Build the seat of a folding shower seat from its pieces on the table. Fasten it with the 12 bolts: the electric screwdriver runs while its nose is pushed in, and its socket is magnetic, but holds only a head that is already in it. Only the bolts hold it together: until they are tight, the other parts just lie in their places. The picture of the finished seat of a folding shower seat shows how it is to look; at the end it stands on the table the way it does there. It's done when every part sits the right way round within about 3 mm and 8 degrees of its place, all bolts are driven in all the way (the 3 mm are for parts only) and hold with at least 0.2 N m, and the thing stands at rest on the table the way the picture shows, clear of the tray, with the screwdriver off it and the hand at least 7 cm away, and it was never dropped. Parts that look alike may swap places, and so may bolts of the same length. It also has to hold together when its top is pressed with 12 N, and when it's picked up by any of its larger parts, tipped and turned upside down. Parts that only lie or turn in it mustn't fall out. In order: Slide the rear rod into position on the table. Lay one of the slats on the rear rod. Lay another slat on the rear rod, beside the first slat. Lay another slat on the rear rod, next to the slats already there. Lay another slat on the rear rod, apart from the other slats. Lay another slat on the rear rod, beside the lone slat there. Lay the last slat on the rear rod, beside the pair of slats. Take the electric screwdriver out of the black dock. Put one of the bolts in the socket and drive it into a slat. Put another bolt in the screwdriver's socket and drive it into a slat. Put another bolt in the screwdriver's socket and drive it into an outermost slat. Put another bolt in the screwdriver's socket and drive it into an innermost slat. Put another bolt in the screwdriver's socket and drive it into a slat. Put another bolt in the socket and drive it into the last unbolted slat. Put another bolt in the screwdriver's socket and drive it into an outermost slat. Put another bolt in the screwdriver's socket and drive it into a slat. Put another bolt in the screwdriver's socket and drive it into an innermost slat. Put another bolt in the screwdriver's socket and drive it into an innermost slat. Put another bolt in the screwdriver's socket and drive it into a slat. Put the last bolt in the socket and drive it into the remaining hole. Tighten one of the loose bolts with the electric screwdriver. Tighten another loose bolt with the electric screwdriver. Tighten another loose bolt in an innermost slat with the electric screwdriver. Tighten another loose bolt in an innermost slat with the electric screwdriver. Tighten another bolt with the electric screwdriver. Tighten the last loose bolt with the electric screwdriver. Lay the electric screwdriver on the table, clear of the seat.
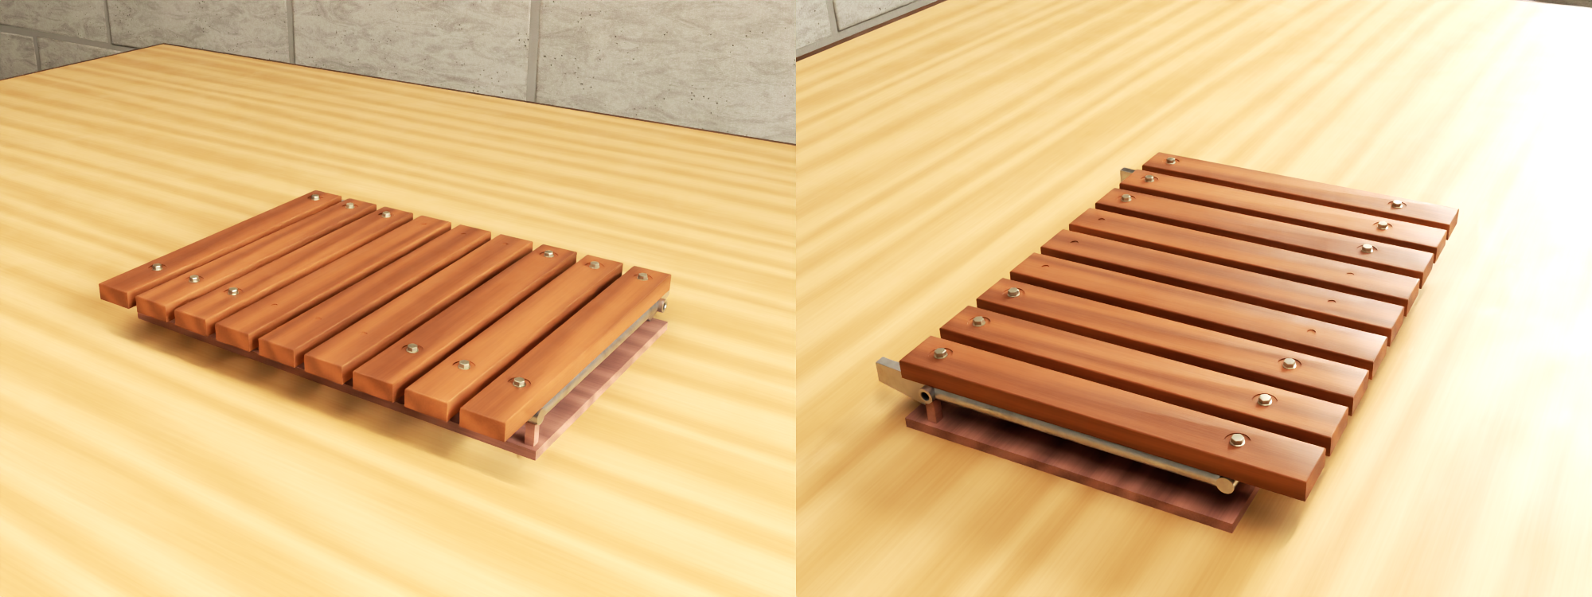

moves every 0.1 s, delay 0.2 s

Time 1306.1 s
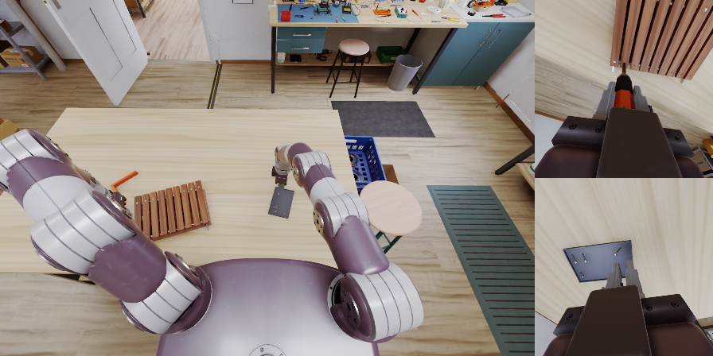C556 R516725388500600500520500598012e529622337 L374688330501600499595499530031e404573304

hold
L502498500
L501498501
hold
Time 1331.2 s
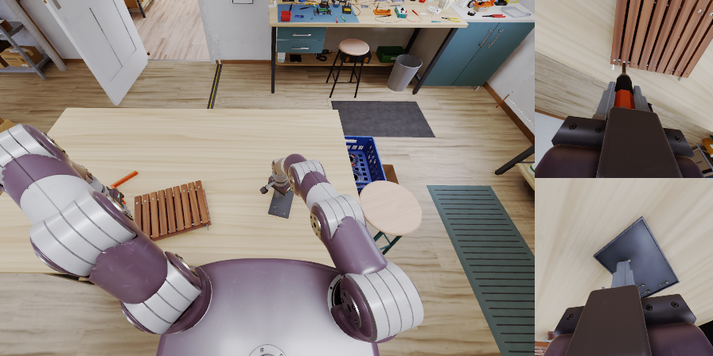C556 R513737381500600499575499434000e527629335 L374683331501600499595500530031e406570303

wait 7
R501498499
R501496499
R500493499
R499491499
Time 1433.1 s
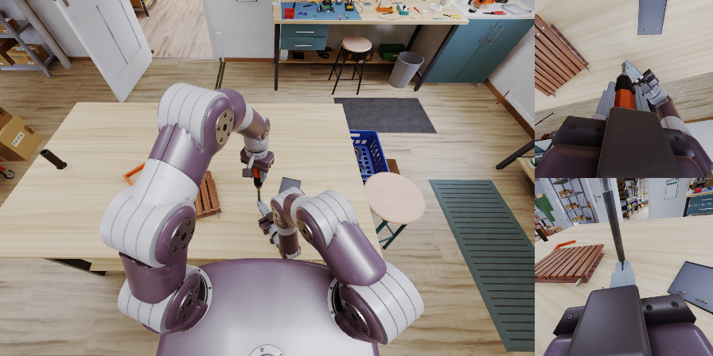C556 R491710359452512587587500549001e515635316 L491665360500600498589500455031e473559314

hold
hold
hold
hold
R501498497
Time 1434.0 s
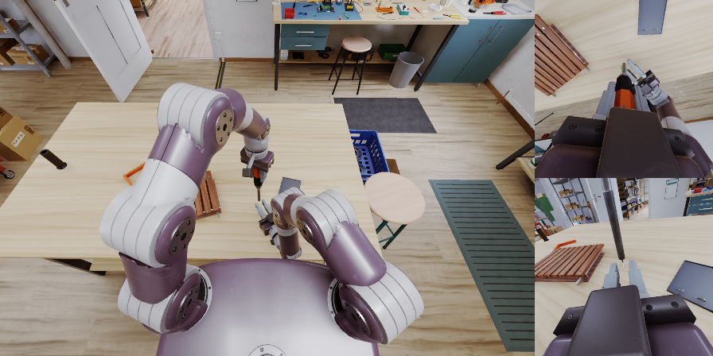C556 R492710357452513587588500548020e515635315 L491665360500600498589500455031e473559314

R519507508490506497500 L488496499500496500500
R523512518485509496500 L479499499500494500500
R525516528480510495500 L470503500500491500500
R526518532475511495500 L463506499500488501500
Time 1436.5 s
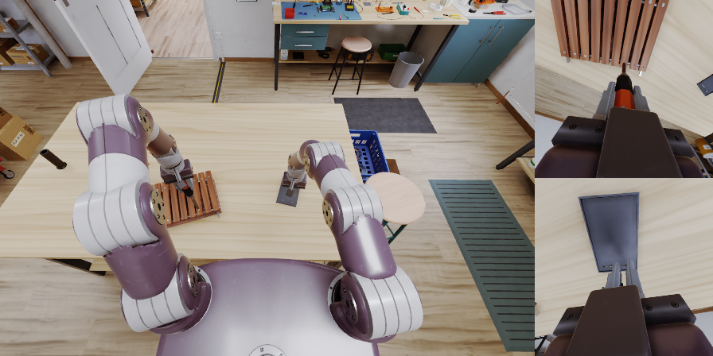C556 R528726379500600499599500486012e535613337 L424683359500600499595500531031e435568321

hold
hold
hold
hold
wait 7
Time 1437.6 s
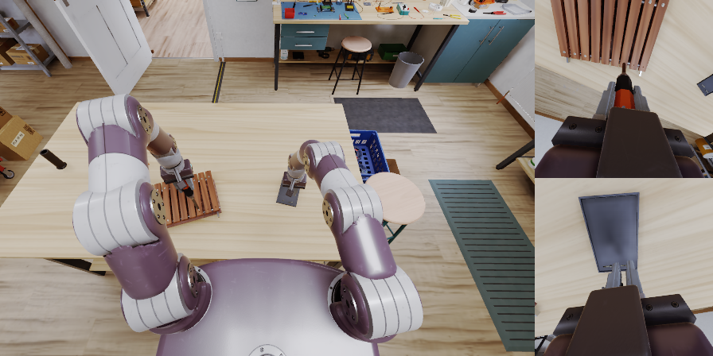C556 R528726379500600499599500486012e535613337 L424683359500600499595500531031e435568321

hold
hold
hold
hold
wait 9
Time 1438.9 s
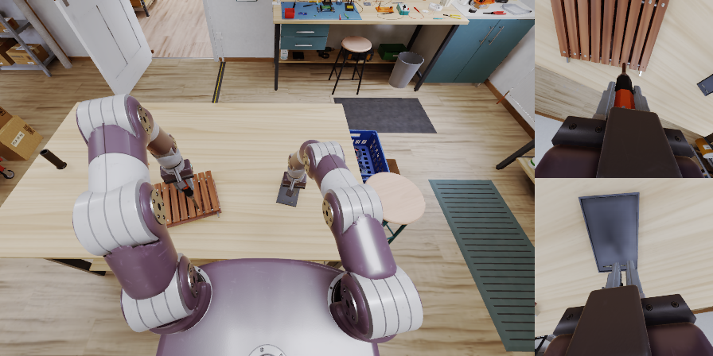C556 R528726379500600499599500486012e535613337 L424683359500600499595500531031e435568321

hold
hold
hold
hold
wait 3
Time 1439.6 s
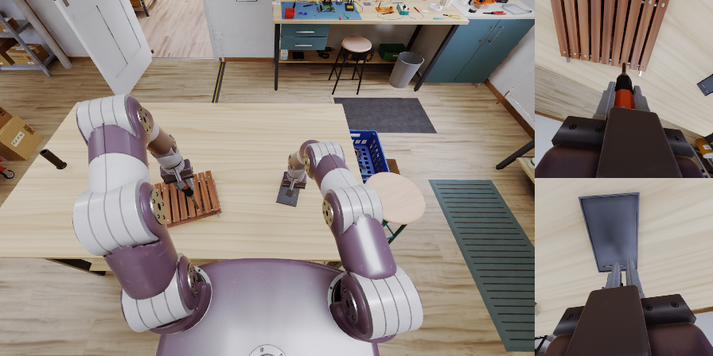C556 R528726379500600499599500486012e535613337 L424683359500600499595500531031e435568321

hold
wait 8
L501498498
L501499497
L502500496
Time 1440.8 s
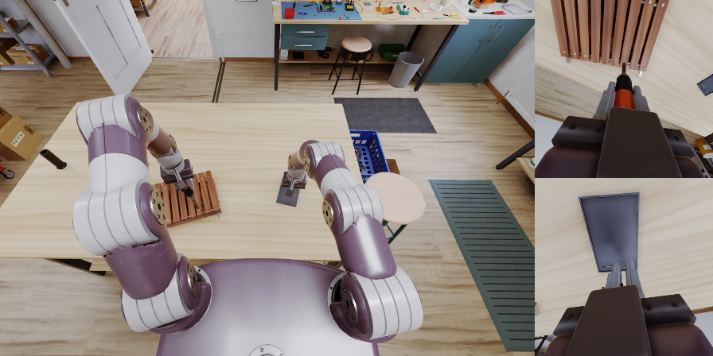C556 R528726379500600499599500486012e535613337 L424683359500600499595500531031e435568320

L502501496
L502501497
L501501498
L501501499
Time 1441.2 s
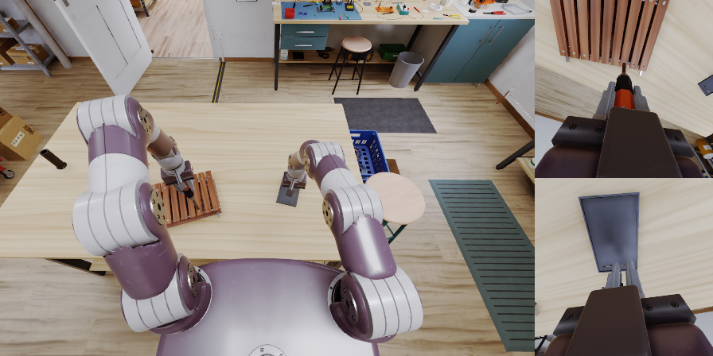C556 R528726379500600499599500486012e535613337 L425684358500600499595500531031e435569321

L501501499
hold
L501499498
L501499498
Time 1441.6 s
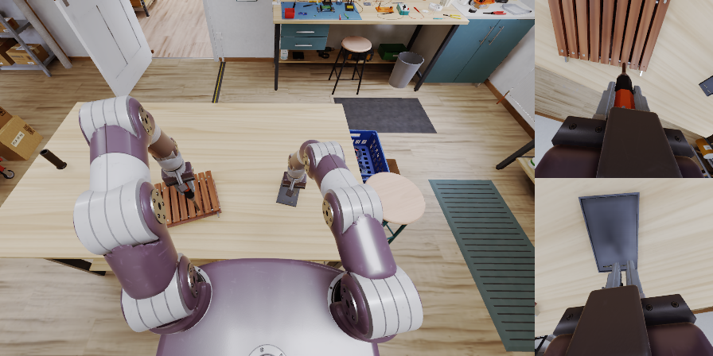C556 R528726379500600499599500486012e535613337 L425685358500600499595500531031e435570321

L501500499
L502501499
L502501499
L502500499
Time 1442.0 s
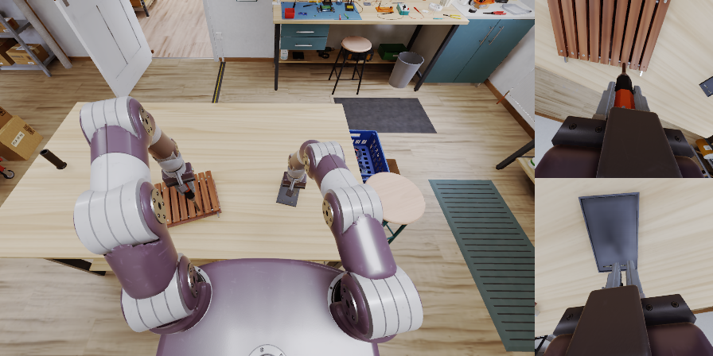C556 R528726379500600499599500486012e535613337 L425686358500600499595500531031e435570321

L501500499
L501500499
L501500499
L501498499
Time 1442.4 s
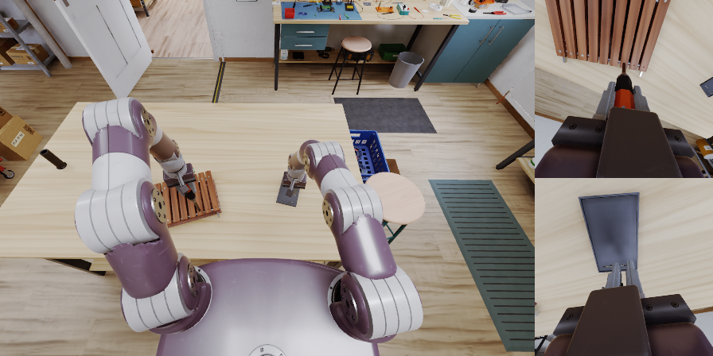C556 R528726379500600499599500486012e535613337 L425687358500600499595500531031e435571322

hold
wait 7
L500498499
L499498500
L499498499
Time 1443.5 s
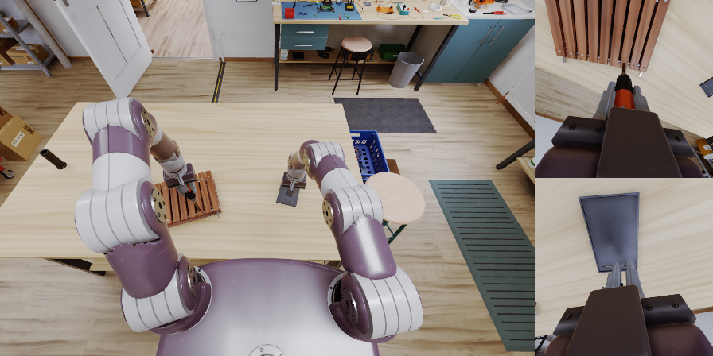C556 R528726379500600499599500486012e535613337 L425687358500600499595500531031e435571322

L500498498
L501498497
L502498498
L503498498
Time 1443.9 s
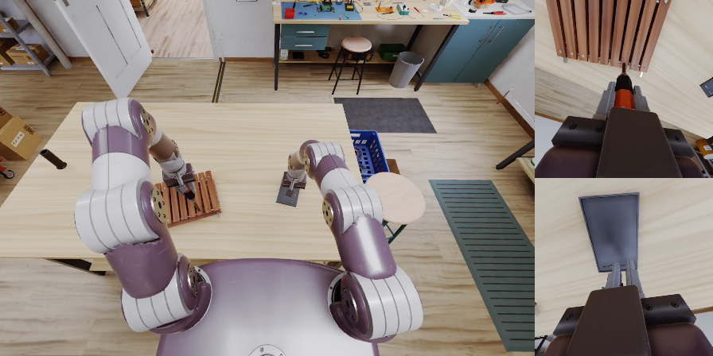C556 R528726379500600499599500486012e535613337 L425687358500600499595500531031e435571322

L503498499
L502498500499500500500
hold
L501499500
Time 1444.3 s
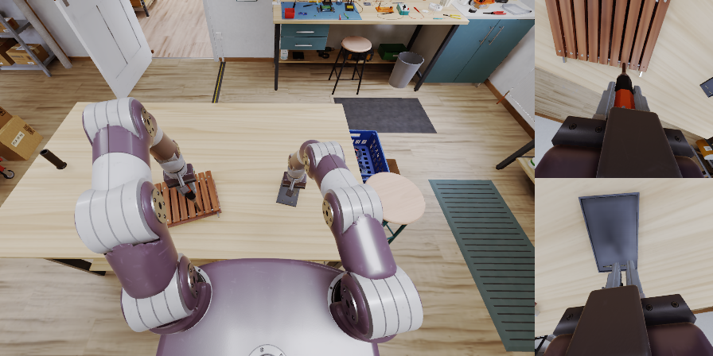C556 R528726379500600499599500486012e535613337 L425687358500600499595500531031e436571322

hold
L500499499
L499499499
L499499498
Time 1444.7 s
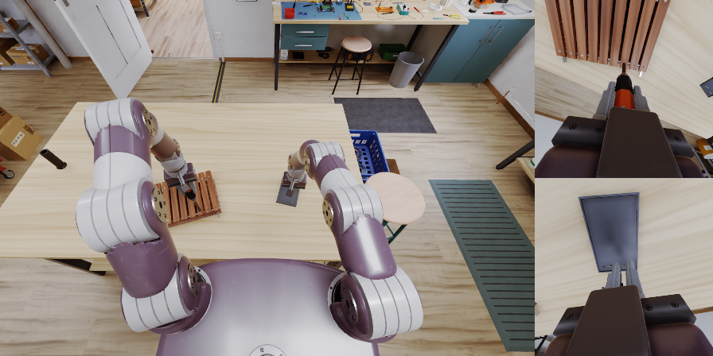C556 R528726379500600499599500486012e535613337 L425687359500600498595500531031e435571322

L499499497
hold
L502499498
L502499499
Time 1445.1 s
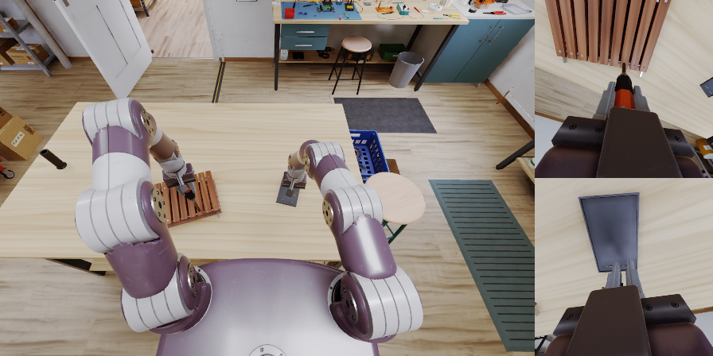C556 R528726379500600499599500486012e535613337 L425687358501600499595500531031e435571322

L501500499
L501501499
L501501498
L501501498
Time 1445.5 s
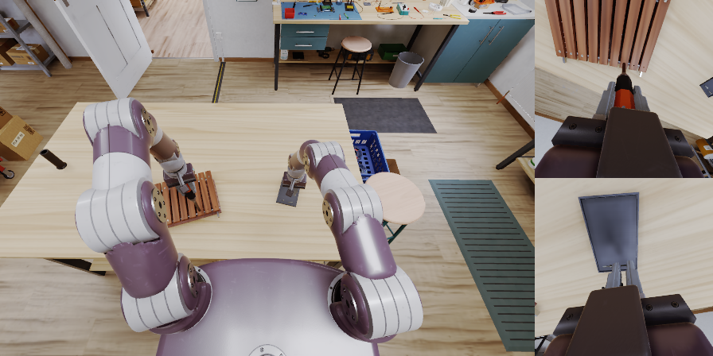C556 R528726379500600499599500486012e535613338 L425688359500600499595500531031e435571322

hold
L500501498
hold
hold
L501502498
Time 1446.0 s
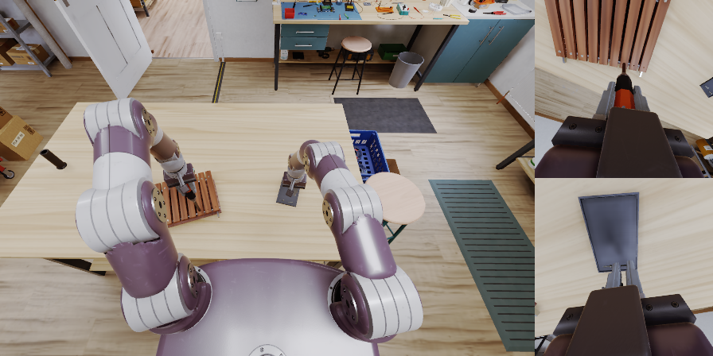C556 R528726379500600499599500486012e535613338 L425688359500600499595500531031e435572322

hold
hold
hold
hold
L500502498
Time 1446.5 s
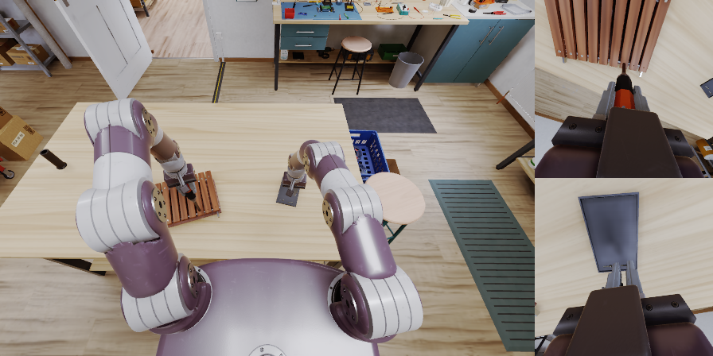C556 R528726379500600499599500486012e535613338 L425688359500600499595500531031e435572323

hold
hold
L501502498
hold
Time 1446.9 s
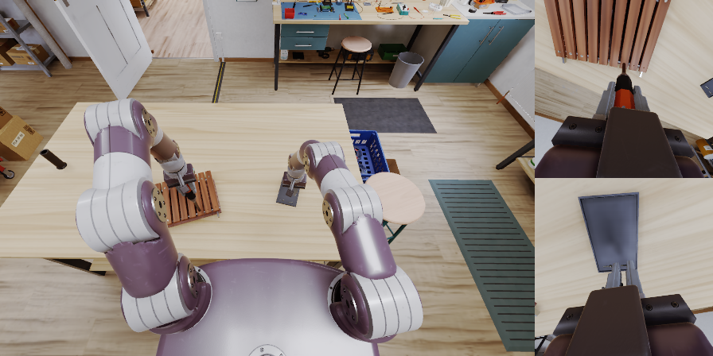C556 R528726379500600499599500486012e535613338 L425688359500600499595500531031e435572323

hold
hold
hold
hold
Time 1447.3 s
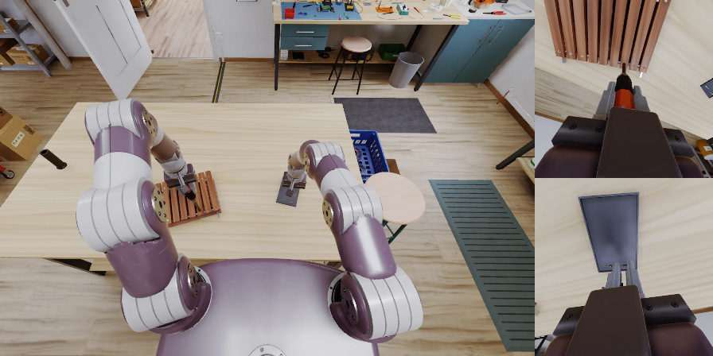C556 R528726379500600499599500486012e535613338 L425688359500600499595500531031e435572323

L500502498
hold
hold
hold
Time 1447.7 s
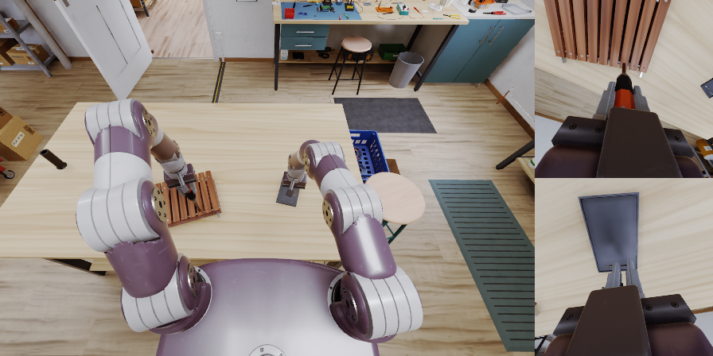C556 R528726379500600499599500486012e535613338 L425688359500600499595500531031e435572323

hold
hold
hold
hold
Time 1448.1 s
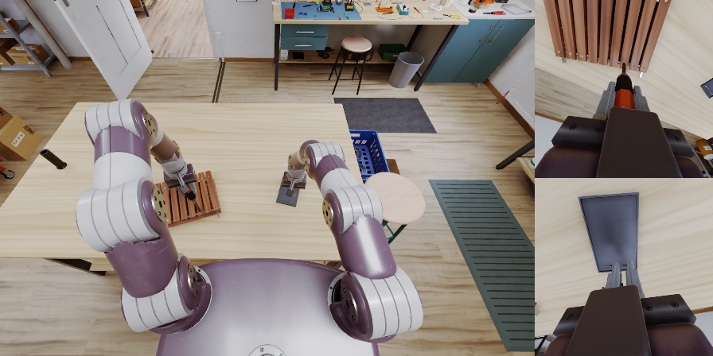C556 R528726379500600499599500486012e535613338 L425689359500600499595500531031e435572323

L501501498
hold
hold
hold
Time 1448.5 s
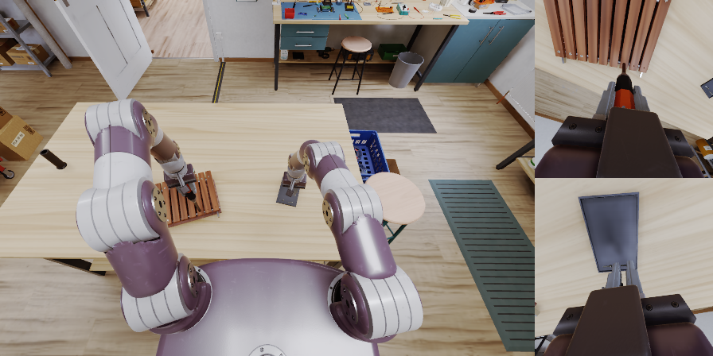C556 R528726379500600499599500486012e535613338 L425689359500600499595500531031e435572323

L501502498
hold
hold
hold
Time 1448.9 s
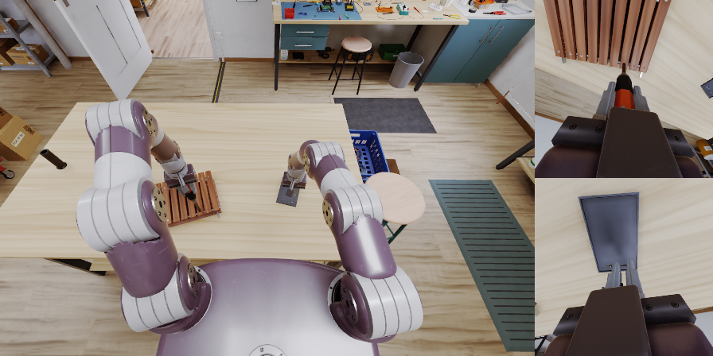C556 R528726379500600499599500486012e535613338 L425689359500600499595500531031e435572323

hold
L500502498
hold
L501502499
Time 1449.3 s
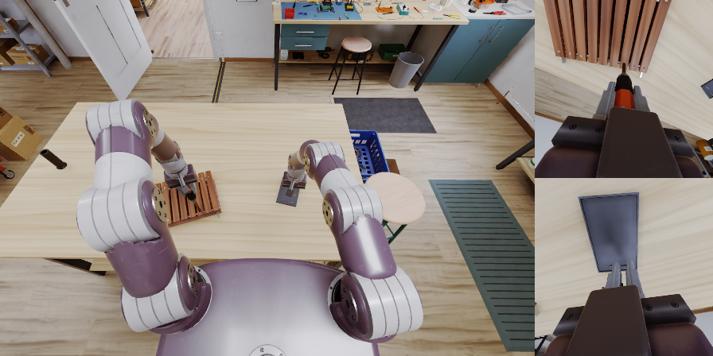C556 R528726379500600499599500486012e535613338 L425689359500600499595500531031e435573323

L501502499
hold
L500502498
hold
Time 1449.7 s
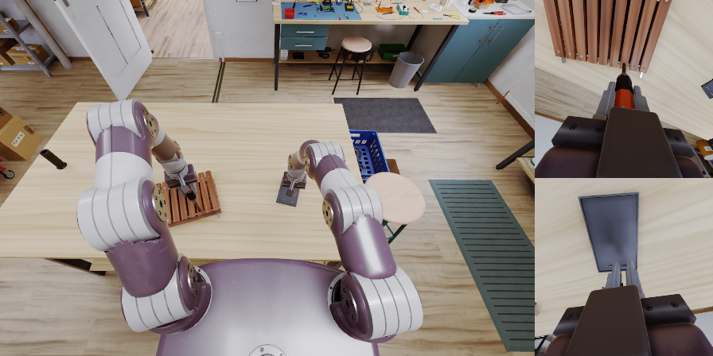C556 R528726379500600499599500486012e535613338 L425689359500600498595500531031e435573323

L500502498
hold
L501503498
hold
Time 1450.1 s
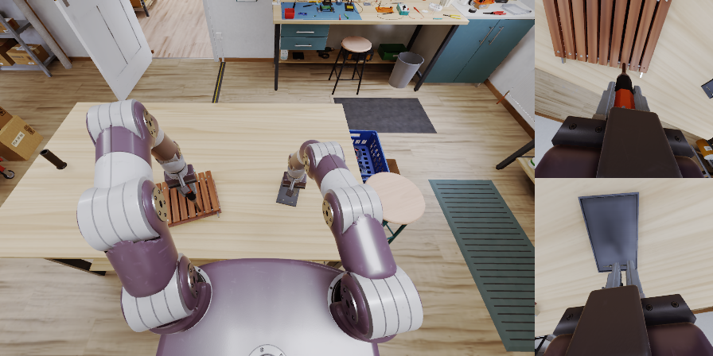C556 R528726379500600499599500486012e535613338 L425689359500600499595500531030e435573323

hold
hold
hold
hold
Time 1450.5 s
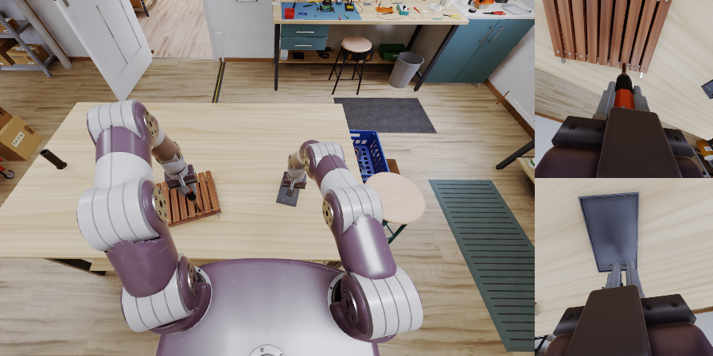C556 R528726379500600499599500486012e535613338 L425690359500600499595500531031e435573323

hold
hold
hold
hold
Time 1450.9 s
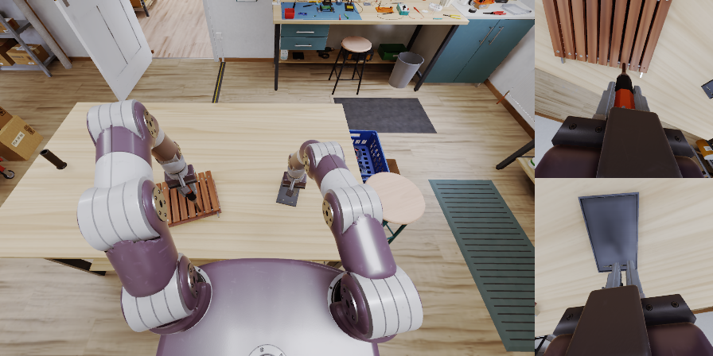C556 R528726379500600499599500486012e535613338 L425690359500600499595500532031e435573323

hold
hold
hold
hold
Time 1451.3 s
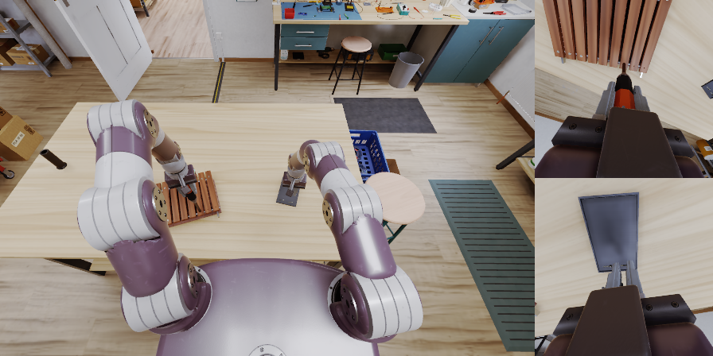C556 R528726379500600499599500486012e535613338 L425690359500600498595500531031e435573323

hold
hold
hold
hold
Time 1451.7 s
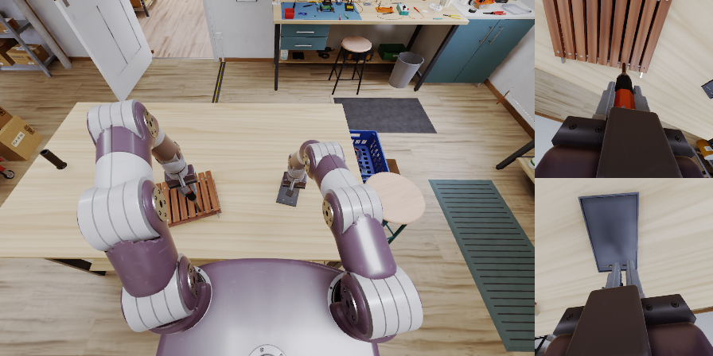C556 R528726379500600499599500486012e535613338 L425690359500600498595500531031e435573323

hold
hold
hold
hold
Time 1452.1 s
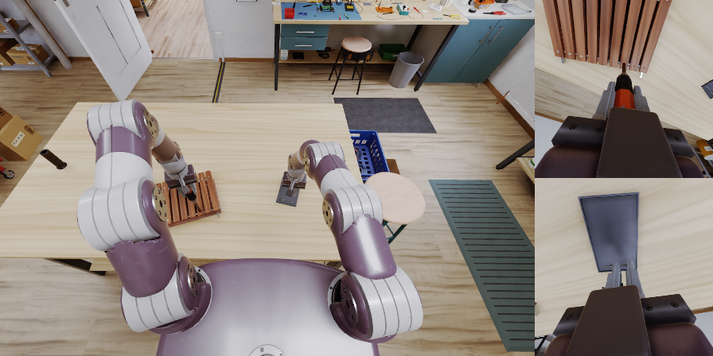C556 R528726379500600499599500486012e535613338 L425690359500600499595500531031e435573323

hold
hold
L500500498
L500498498
